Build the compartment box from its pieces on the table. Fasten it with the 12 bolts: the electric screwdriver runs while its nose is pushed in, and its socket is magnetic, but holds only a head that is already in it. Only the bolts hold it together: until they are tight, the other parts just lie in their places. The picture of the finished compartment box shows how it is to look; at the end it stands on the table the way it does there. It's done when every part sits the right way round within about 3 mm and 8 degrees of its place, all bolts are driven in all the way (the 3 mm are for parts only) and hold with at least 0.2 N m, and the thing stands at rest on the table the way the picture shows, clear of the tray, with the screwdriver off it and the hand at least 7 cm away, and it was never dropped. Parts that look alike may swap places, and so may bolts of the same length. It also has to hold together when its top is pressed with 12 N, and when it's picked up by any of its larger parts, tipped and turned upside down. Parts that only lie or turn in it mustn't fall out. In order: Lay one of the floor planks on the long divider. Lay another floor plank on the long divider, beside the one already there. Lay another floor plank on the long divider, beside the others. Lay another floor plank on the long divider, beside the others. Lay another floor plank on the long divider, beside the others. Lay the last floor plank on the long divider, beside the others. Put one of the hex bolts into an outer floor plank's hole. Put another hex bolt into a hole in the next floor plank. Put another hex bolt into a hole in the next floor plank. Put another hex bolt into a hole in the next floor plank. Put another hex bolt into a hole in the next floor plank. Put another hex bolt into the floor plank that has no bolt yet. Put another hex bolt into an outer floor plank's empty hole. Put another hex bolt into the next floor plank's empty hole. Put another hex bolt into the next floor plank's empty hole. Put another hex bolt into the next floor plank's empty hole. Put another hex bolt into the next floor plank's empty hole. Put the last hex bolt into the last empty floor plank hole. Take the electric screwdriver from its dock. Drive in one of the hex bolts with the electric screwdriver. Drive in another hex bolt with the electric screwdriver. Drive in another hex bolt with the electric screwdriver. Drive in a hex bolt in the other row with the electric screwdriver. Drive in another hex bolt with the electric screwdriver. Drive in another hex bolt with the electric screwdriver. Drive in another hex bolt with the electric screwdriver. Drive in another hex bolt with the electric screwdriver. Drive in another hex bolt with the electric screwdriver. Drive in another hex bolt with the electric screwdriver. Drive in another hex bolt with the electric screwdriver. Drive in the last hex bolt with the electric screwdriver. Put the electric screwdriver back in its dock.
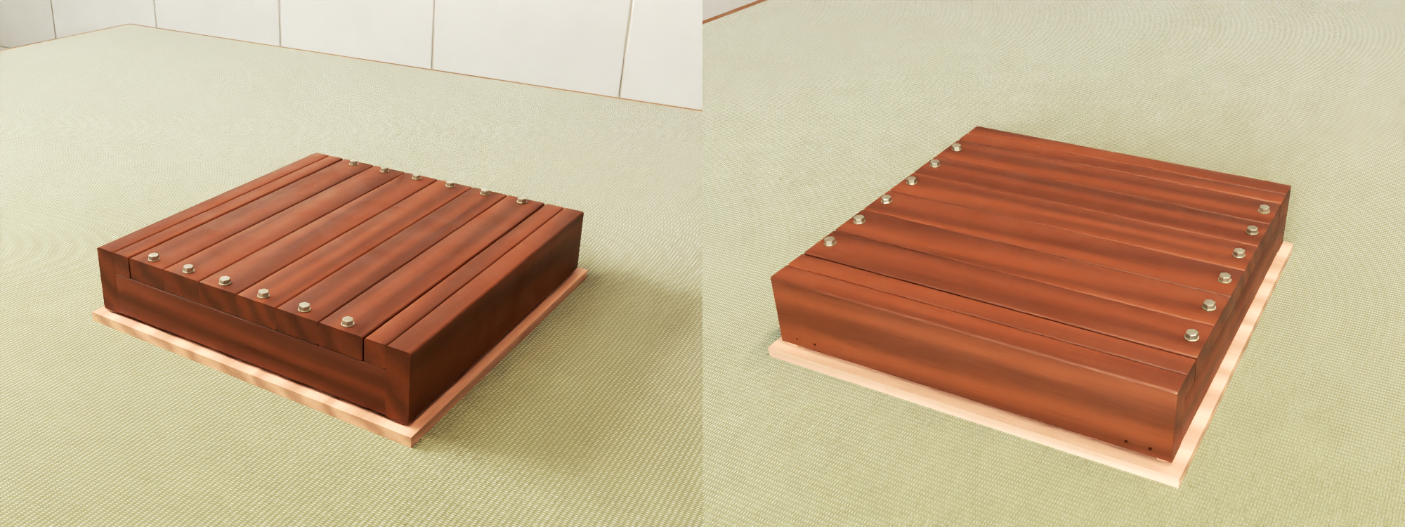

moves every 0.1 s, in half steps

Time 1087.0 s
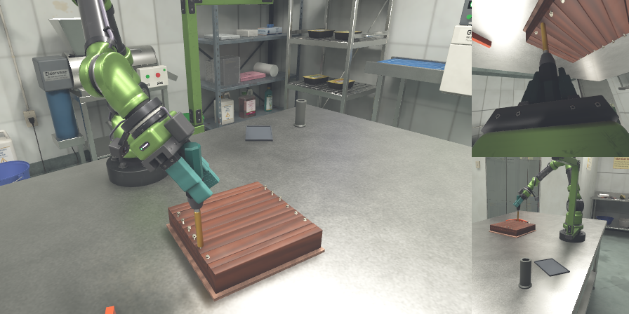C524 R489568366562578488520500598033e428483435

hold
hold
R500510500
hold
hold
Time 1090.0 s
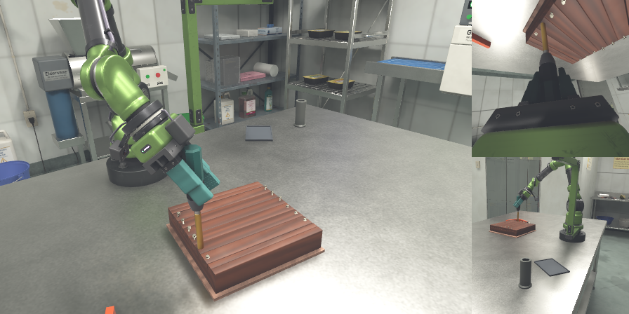C524 R489569366562578488520500598033e428483434

hold
hold
hold
hold
hold
hold
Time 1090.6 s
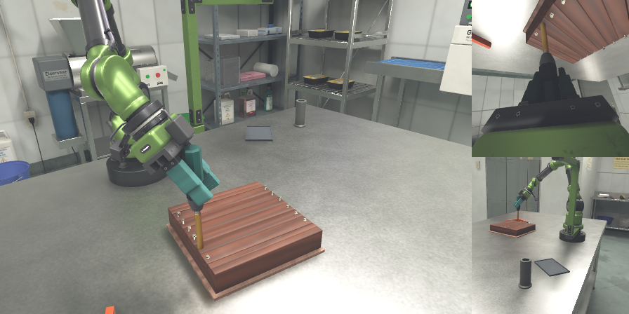C524 R489569366562578487520500598033e428483434

hold
hold
hold
hold
R500504500
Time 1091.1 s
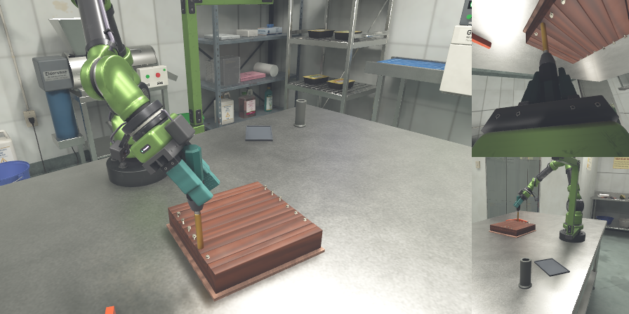C524 R489569366562578487520500598033e428483434

R500498500
R500494500
R500494500
R500492500
R500490500
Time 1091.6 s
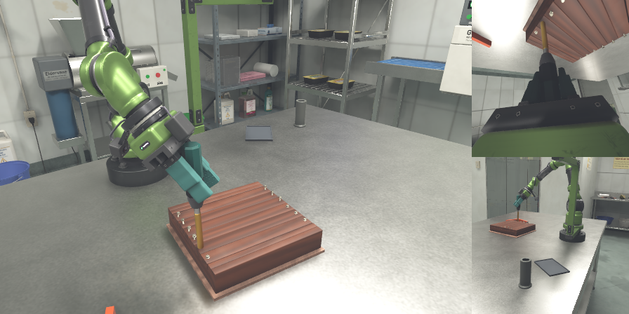C524 R489567366562578487520500598033e428483435

hold
hold
R500500500
hold
hold
R500498500
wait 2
R498496500
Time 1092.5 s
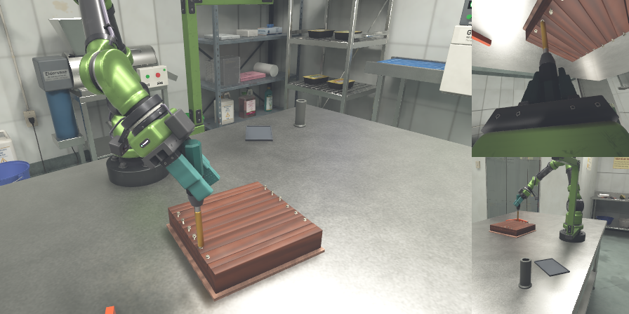C524 R489567366562578487520500598033e428483435

hold
hold
hold
R500498500
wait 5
Re517498504
hold
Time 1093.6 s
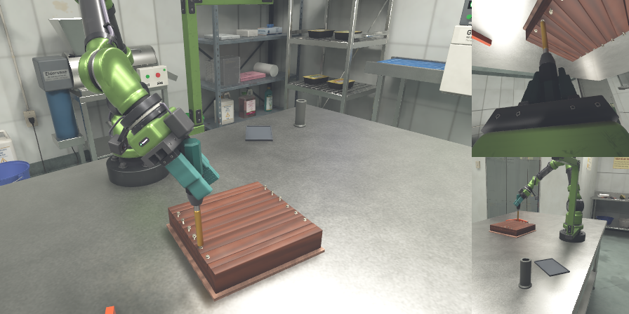C524 R489566366562578487520500598033e430482436

hold
hold
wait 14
R500498500
R500494500
R499492502
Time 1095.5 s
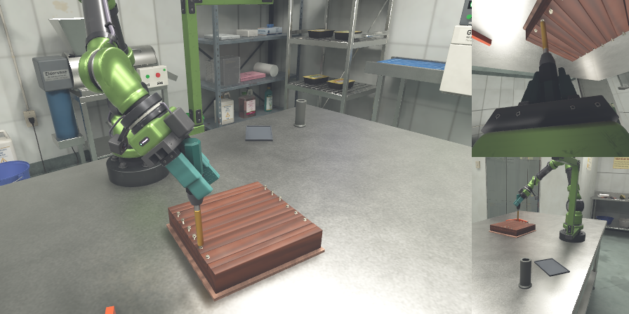C524 R489566366562578487520500598033e431482436

R496490507
R493488514
R489490521500498502500
R487494524
R489496521
